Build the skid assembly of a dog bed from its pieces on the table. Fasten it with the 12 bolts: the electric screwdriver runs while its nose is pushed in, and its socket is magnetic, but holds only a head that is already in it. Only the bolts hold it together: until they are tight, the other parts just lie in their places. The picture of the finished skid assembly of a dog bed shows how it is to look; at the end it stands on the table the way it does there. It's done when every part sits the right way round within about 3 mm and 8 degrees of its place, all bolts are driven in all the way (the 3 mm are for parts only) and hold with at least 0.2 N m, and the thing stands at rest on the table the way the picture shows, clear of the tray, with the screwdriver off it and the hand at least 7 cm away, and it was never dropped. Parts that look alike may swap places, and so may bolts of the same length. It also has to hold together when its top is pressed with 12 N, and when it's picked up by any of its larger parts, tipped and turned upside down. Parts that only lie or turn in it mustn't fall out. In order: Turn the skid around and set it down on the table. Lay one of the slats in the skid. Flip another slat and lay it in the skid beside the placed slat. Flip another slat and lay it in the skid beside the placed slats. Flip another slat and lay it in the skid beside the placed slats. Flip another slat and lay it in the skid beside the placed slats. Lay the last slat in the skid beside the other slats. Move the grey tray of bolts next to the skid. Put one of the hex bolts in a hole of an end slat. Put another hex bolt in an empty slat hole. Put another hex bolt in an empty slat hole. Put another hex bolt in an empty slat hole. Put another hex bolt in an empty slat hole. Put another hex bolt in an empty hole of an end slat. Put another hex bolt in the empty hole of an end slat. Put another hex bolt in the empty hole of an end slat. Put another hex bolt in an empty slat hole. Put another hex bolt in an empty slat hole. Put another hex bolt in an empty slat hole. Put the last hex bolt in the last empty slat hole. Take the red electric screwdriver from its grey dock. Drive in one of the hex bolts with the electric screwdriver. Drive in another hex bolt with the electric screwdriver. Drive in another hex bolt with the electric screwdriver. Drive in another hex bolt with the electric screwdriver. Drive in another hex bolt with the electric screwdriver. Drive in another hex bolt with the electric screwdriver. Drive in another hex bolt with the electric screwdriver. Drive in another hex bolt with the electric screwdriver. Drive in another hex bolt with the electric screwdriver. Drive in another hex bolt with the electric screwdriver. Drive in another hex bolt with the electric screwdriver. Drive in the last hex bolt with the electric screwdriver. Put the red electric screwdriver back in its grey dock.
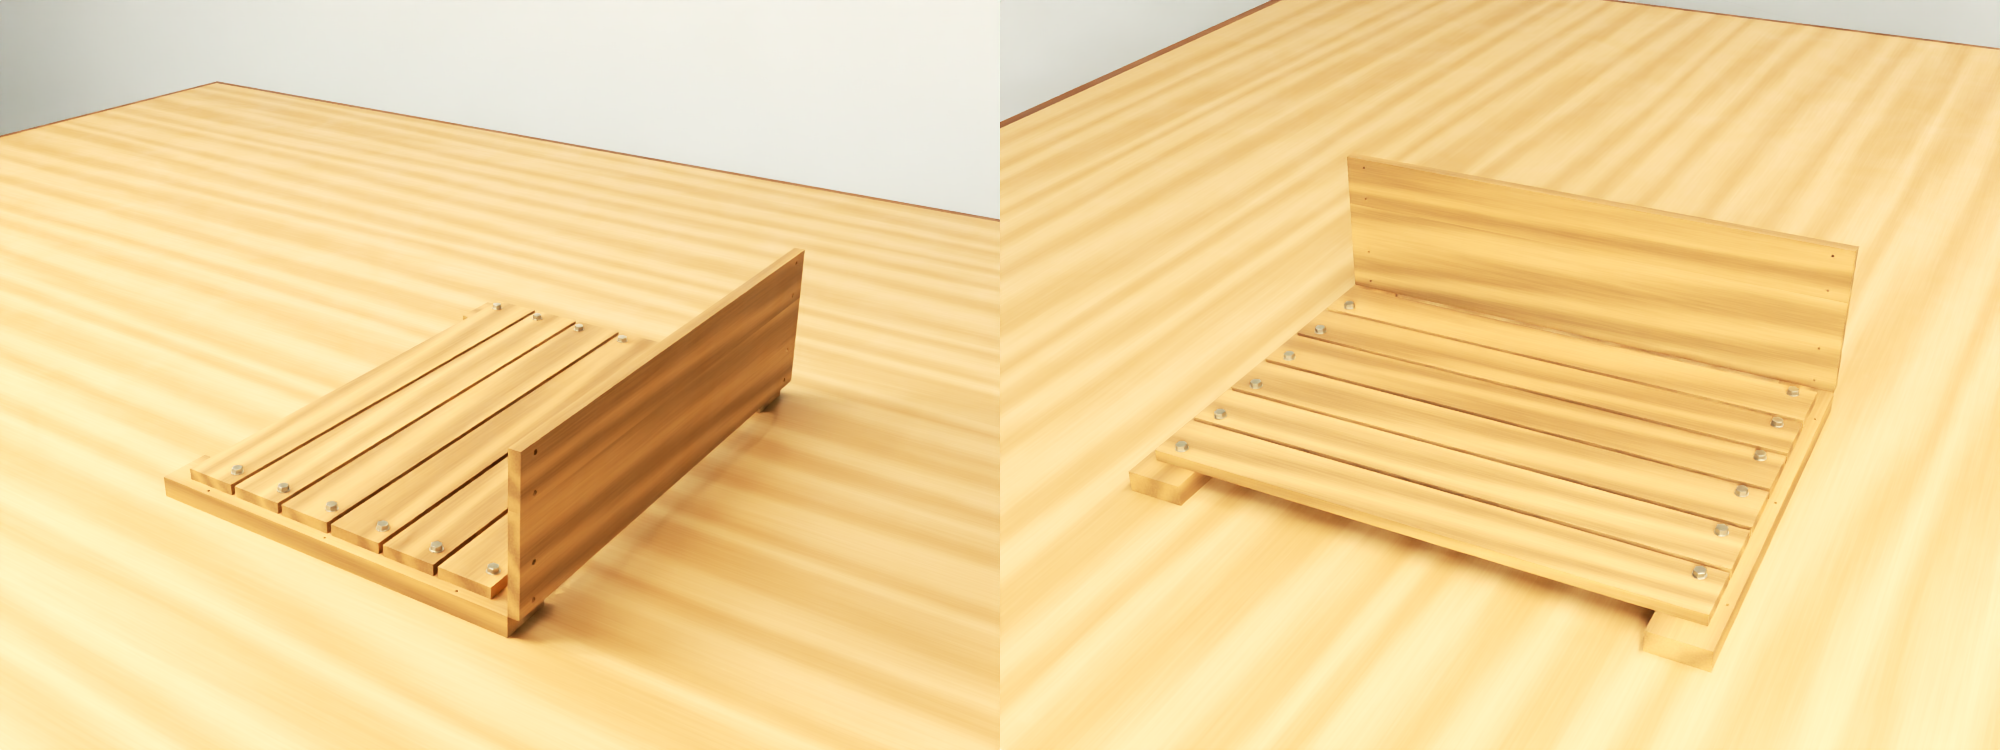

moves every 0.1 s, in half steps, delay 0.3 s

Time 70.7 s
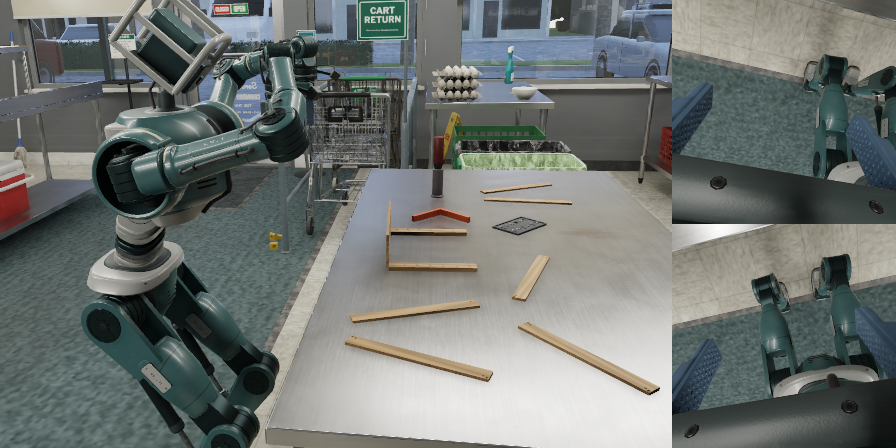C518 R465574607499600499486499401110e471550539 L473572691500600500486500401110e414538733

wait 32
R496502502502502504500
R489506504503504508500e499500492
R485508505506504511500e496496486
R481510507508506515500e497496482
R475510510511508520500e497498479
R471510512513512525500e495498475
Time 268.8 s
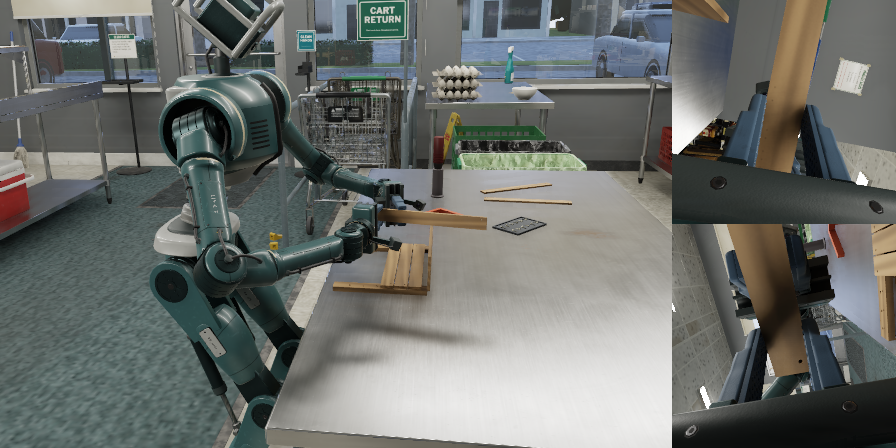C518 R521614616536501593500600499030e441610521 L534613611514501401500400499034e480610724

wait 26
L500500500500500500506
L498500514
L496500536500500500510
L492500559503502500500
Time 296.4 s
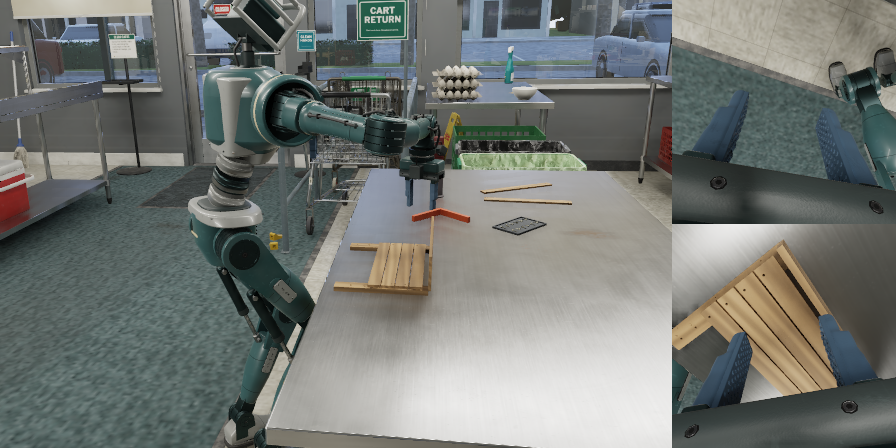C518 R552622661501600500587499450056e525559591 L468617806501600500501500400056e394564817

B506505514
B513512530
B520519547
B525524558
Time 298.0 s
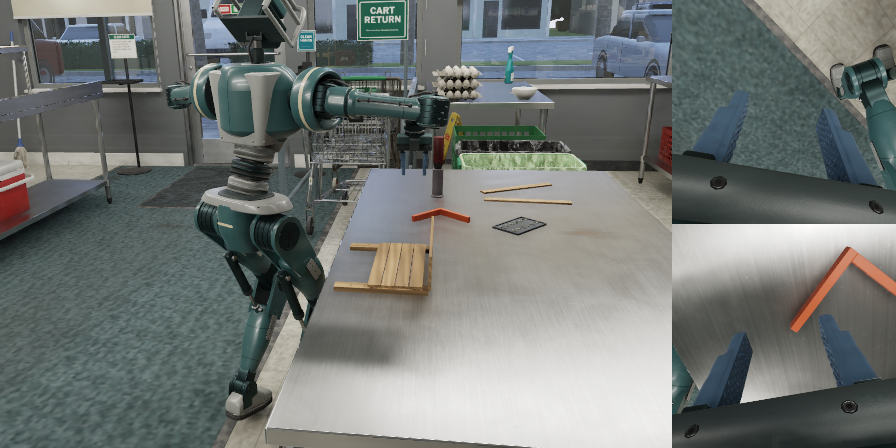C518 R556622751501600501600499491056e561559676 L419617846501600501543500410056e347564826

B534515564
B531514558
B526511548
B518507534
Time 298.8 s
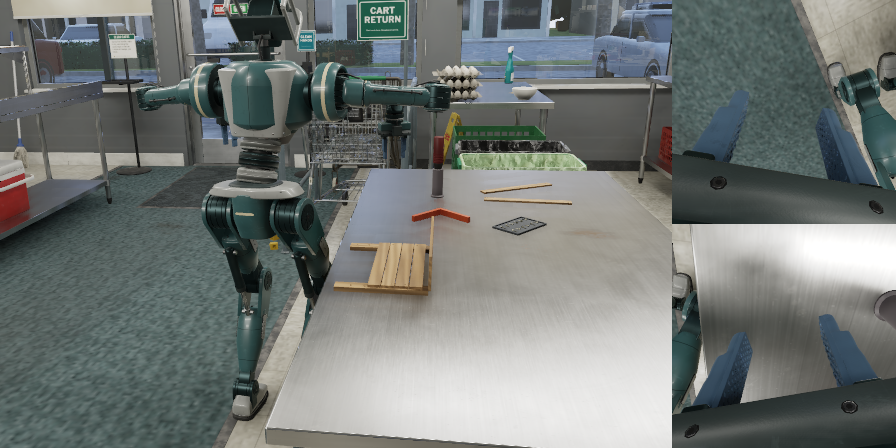C518 R545622812501600500598499521056e572559741 L386617862501600500568500426056e322564821

hold
hold
hold
hold
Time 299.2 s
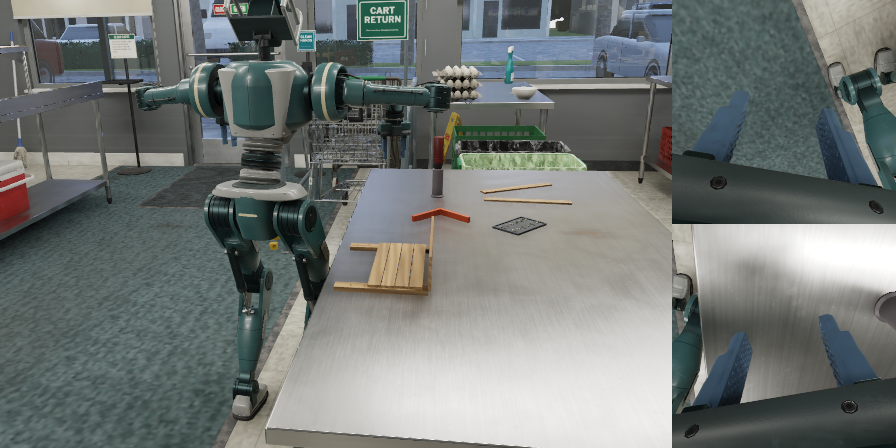C518 R545622811501600501598499521056e572559740 L386617861501600500567500426056e323564821

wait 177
R500496500500502500500
R507480498502514501500
R514464496503526500500
R515454495504534498500
R514450496504536501500
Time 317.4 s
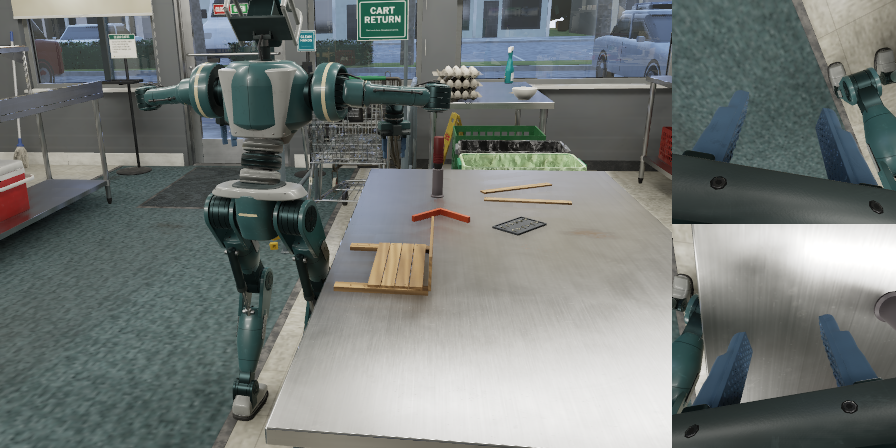C518 R546620811500600501599500516056e572559740 L386617862501600500567500426056e323564821

R517450499504536501500
R518452497503536500500
R521452497504536498500
R522454495504536498500
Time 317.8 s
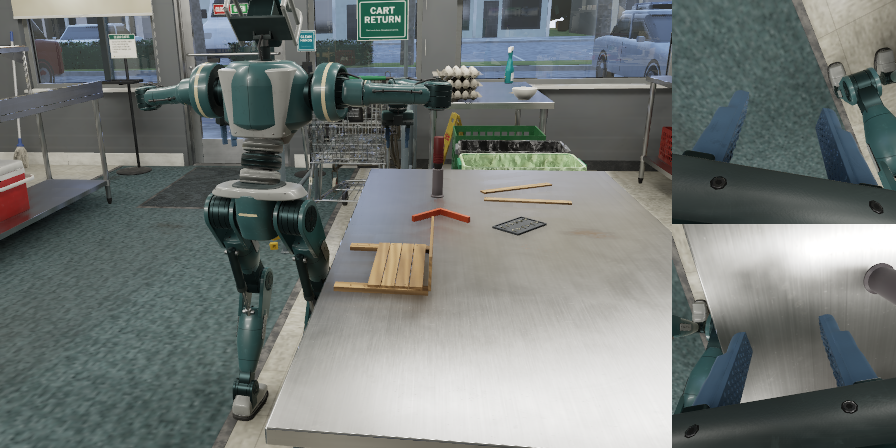C518 R549609810501600504599500489056e572556736 L386617862501600500567500426056e323564821

R526458494504536498500
R535464490504536498500
R542470488504536498500
R549476486504536498500
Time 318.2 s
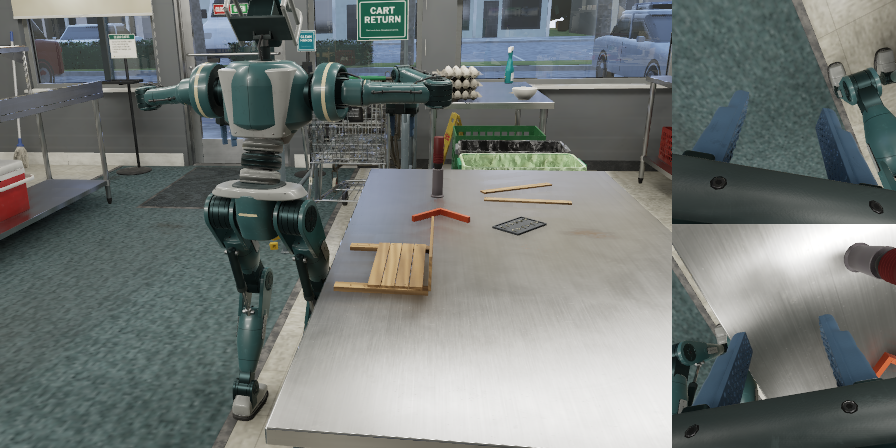C518 R554599809504600507593499462056e572555733 L386617862501600500567500426056e323564821

R558486484503536497500
R568494482503534497500
R571498479503534497500
R572500478503536497500
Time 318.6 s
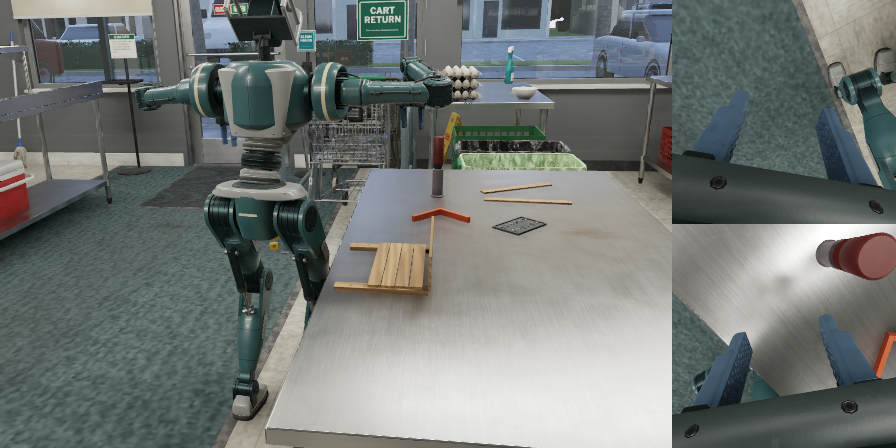C518 R565593806507599508578499438056e571553727 L386617862501600500567500426056e323564821

R571500479503536497500
R572500480504536495500
R572500480502536494500
R572500480501536496500
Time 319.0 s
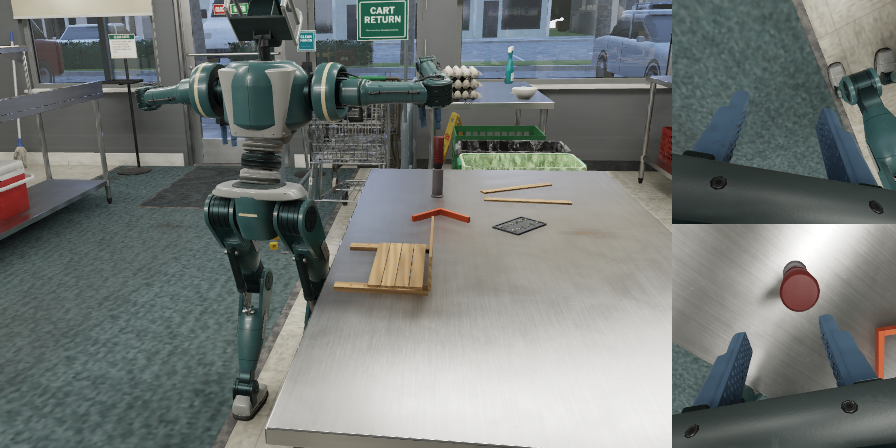C518 R581593801511599507559500419056e570553722 L386617862501600500567500426056e323564821

R574500479501536496500
R574500479501536496500
R575500477501536496500
R573502476500536494500
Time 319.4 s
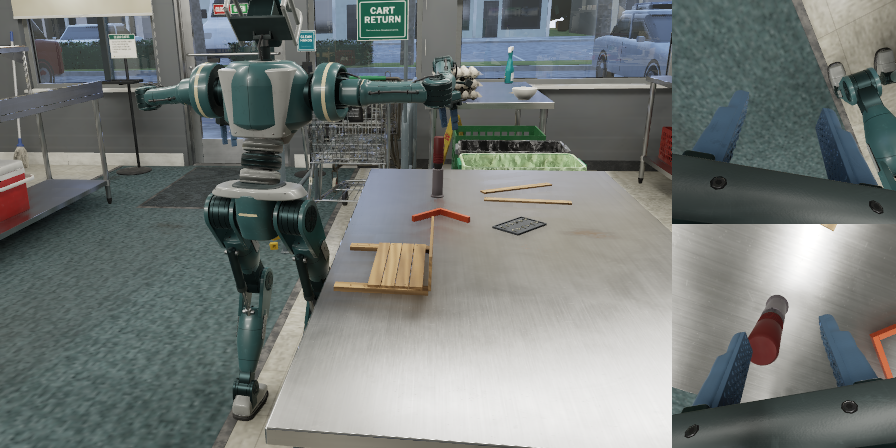C518 R598593796516599505534499406056e570553721 L386617862501600500567500426056e323564821

R572510478500536494500
R571522479500534494500
R560540483500532494500
R547556488501528496500
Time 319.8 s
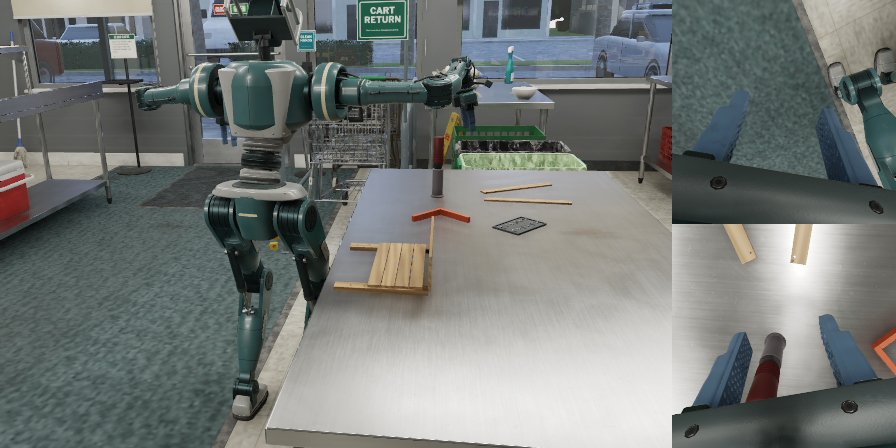C518 R614594791520598500506499400056e570553724 L386617862501600500567500426056e323564821

R529564491501518496500
R514564493500510497500
R505564497500506497500
R502566501501504498500
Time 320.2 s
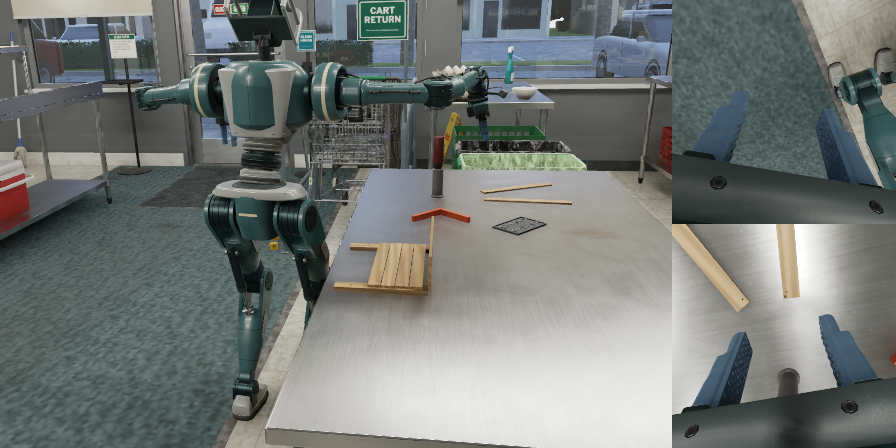C518 R625606788522597496486499401056e571555727 L386617862501600500567500426056e323564821

R500566503500504500500
R500564500500504500500
R500564500
R498564499500502500500e501506514
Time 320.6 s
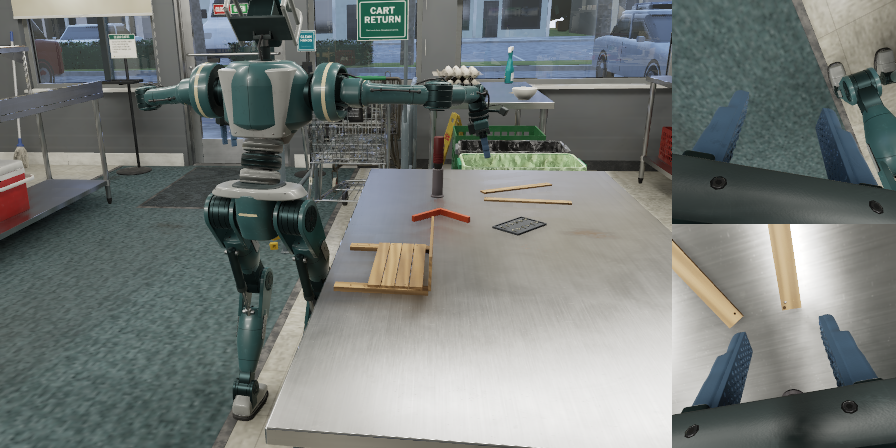C518 R626620788523597495481499402056e571557728 L386617862501600500567500426056e323564821

R498564499500504500500
R501564498
R502562501500504500500
R500552500
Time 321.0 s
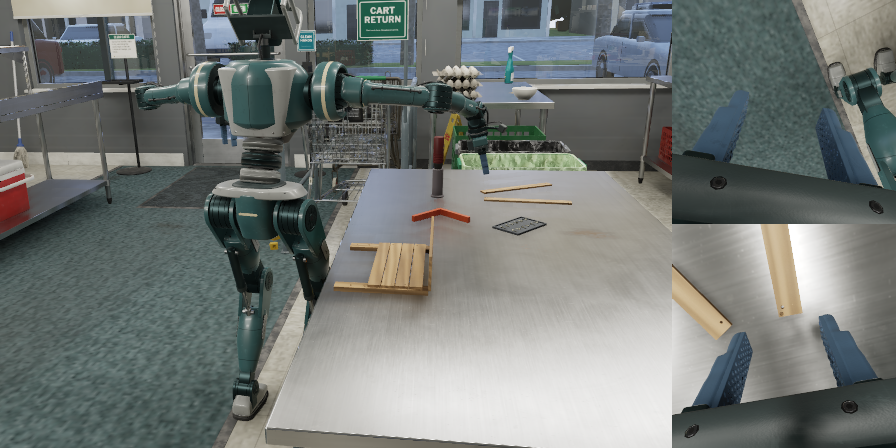C518 R625634787523597494479499402056e572559731 L386617862501600501567500426056e323563821

R499530502
R500508500
R500498500501500498500
hold
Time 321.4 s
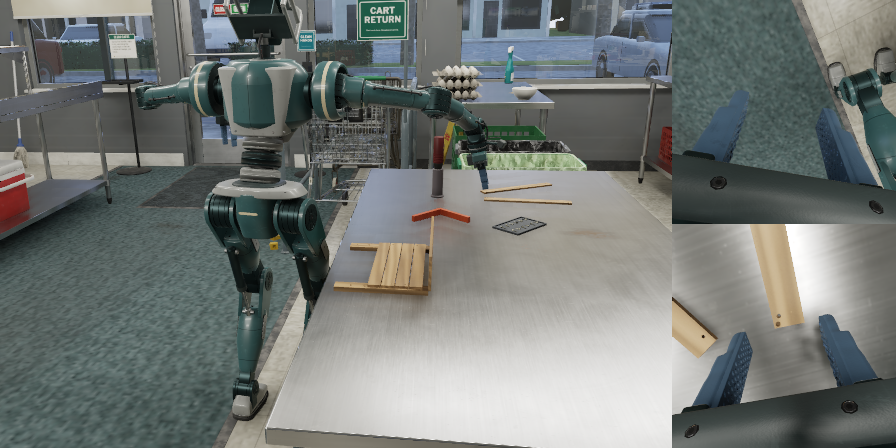C518 R626646787522597494477499403056e571563735 L386617862501600500567500426056e323563821

hold
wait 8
R500500500500500500497
R514504496498500496500
R538510490496500489496
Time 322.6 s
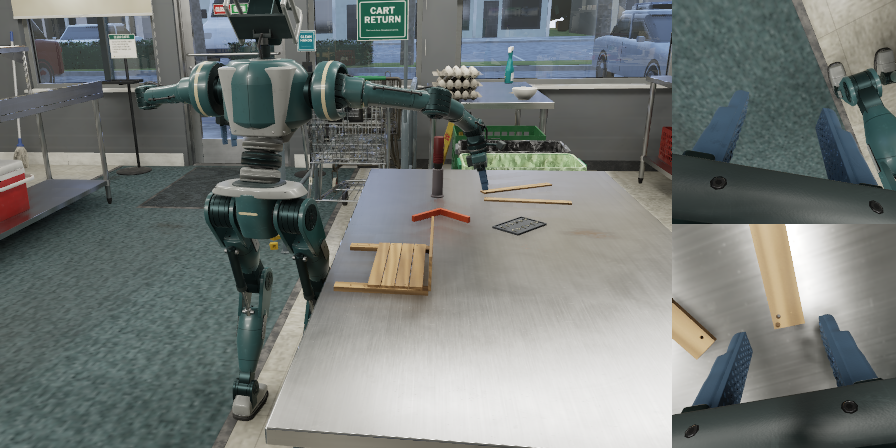C518 R626645787523597494477500403056e571563734 L386617862501600500567500426056e323563821

R560516486494500482500
R572518483495500478497
R574520482495500478500
R568522482495500478500
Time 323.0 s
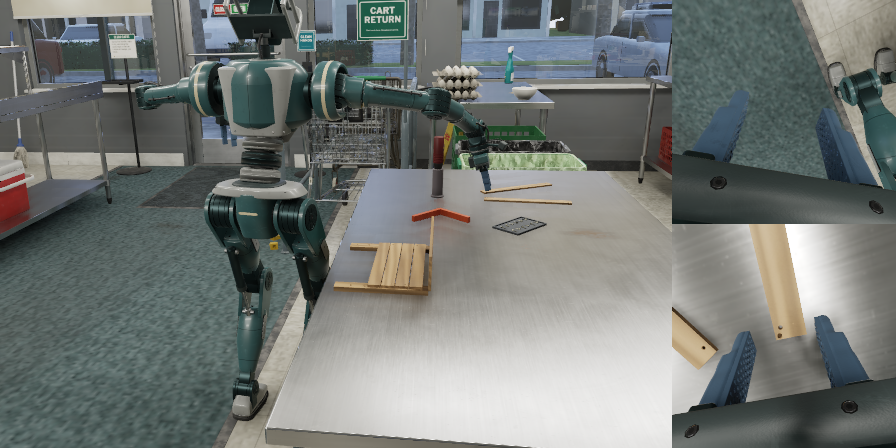C518 R631647786528596492477499403049e571565737 L386617862501600500567500426056e323563821

R550526488496500483500
R522528495498500490500
R506524500
R500516500
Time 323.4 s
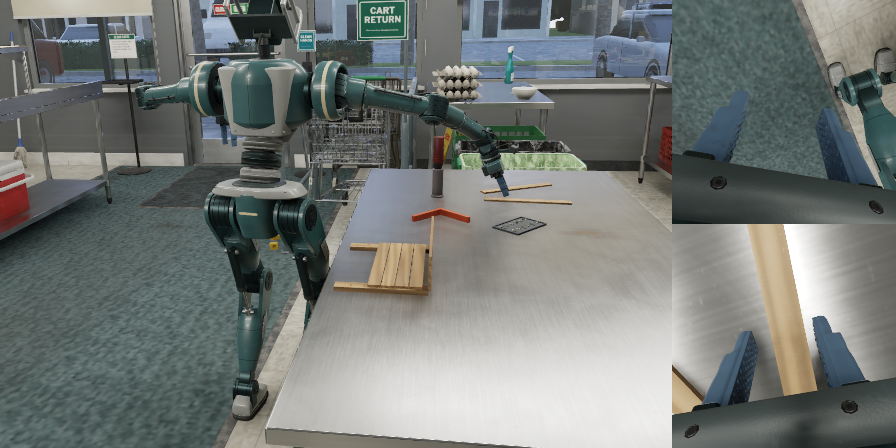C518 R646652782543590489476499403046e570571745 L386617862501600500567500426056e323563821

R500508500
R500508500
hold
R500508500502500501460
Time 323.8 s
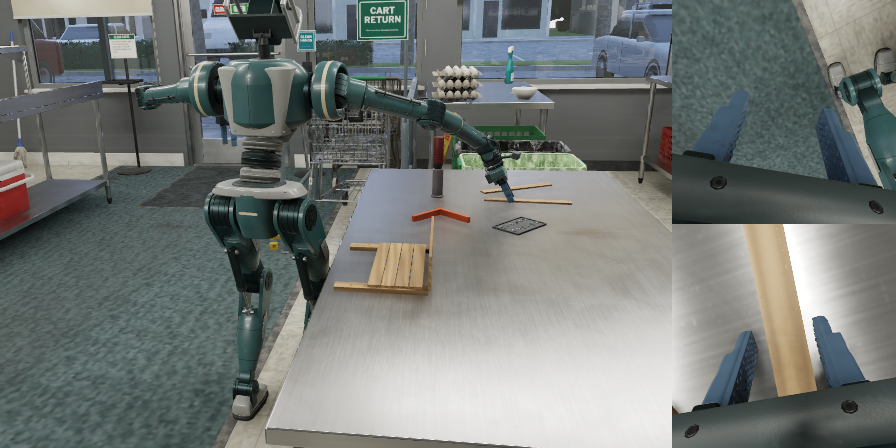C518 R648655782546588488476499403046e569573747 L386617862501600500567500426056e323563821

R500508500502500501460
R499508502500500500460
R500508506500498500465
hold
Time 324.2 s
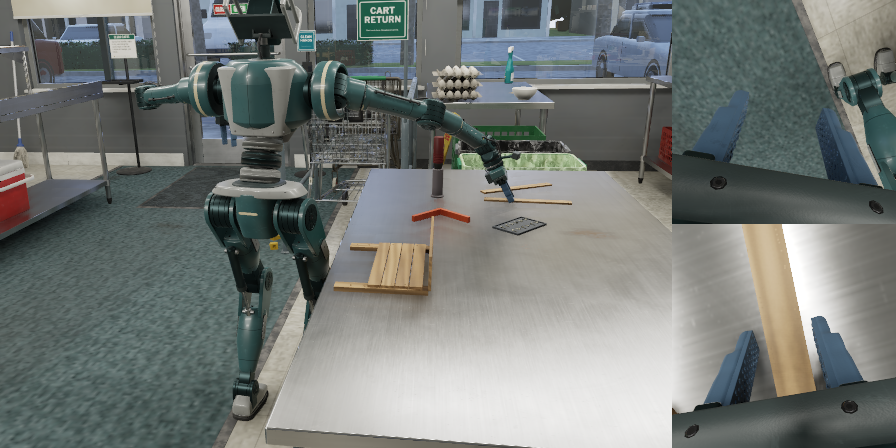C518 R648655781545588488476499403035e569573747 L386617861501600501567500426056e323563821

hold
hold
hold
hold
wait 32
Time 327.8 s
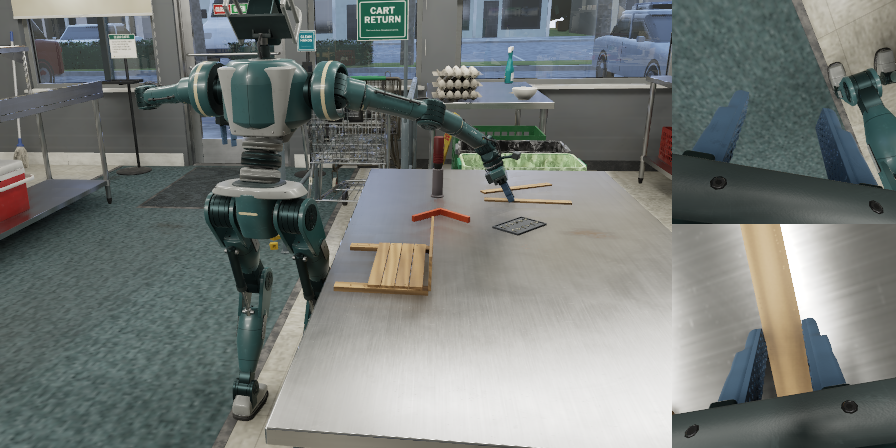C518 R648655781546588488477499403030e569573746 L386617861501600501567500426056e323563821

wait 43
R499498504
R500476503
R500448503
R495424506502500501500
R483422520500498506500
R466436542501494511500
R452456565503490515500
